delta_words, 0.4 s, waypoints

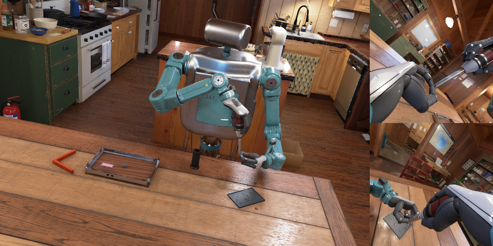R 308 590 1207, 16 98 -8, 63 -16 -76, 25, tips 14 24 124, 23 65 125, 5 64 125. L 323 716 1199, -98 -14 17, 16 7 98, 0, tips 19 -39 106, 21 -51 108, 6 -45 63. Base. Camera 911, 5 44 90, 99 -12 0

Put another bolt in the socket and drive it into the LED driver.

R away 1 close 15t503534487i499484495m500485494 L up 1 near 1 tipnear 2 ccw 9 tipleft 1t501494497i500505497m500501500 B500500500
